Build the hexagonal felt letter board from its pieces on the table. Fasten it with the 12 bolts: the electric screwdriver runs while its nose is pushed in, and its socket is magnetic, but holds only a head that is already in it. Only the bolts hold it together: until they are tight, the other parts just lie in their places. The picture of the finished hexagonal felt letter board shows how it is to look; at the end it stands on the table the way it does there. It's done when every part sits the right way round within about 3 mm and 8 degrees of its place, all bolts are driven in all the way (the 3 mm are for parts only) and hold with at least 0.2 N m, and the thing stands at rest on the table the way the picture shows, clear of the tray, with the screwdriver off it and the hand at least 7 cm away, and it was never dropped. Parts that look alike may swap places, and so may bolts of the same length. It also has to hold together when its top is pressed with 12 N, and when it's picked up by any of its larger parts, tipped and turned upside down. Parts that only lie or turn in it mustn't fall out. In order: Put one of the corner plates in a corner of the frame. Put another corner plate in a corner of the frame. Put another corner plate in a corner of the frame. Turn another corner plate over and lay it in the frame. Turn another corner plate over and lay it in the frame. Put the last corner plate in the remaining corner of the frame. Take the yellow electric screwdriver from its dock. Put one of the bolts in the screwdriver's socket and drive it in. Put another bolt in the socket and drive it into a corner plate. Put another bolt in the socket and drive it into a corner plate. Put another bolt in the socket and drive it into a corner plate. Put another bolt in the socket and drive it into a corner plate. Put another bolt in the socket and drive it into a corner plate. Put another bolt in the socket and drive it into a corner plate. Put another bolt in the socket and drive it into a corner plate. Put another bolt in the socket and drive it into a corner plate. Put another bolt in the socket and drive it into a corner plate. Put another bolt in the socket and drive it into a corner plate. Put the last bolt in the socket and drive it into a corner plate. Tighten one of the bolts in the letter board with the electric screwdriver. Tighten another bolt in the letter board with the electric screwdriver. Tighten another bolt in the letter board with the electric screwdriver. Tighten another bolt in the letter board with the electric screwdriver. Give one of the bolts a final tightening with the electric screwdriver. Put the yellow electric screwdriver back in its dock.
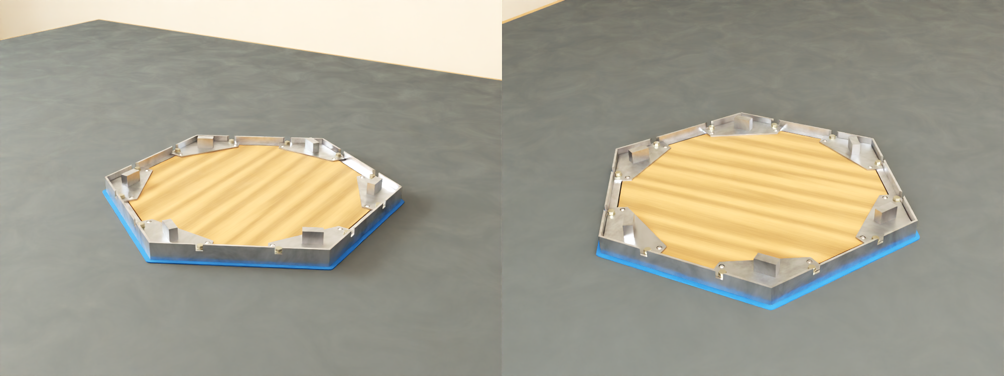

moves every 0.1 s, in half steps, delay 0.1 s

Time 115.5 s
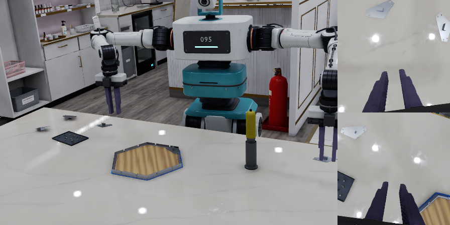C519 R426644681500600500593501462025e408574756 L615653564500600498590499457026e642570629

L593512512500522500500
L594514510500520500500
L594516510499520499500
L590516509500520497500e515506514
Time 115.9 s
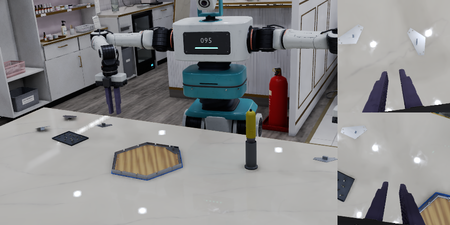C519 R426644681499600500593501462025e408575756 L636657567499600499582500443026e649573635

L582520508501516499500
L568524506500514500500
L548526506499510499500
L527520503499506499500
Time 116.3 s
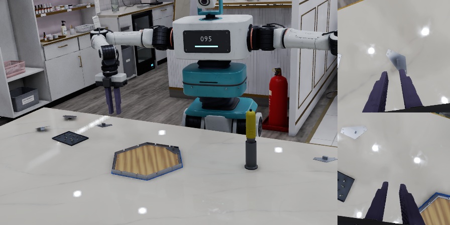C519 R426644681499600500593501462025e408573755 L654661569499600499574500433026e651575637

L513514501
hold
hold
hold
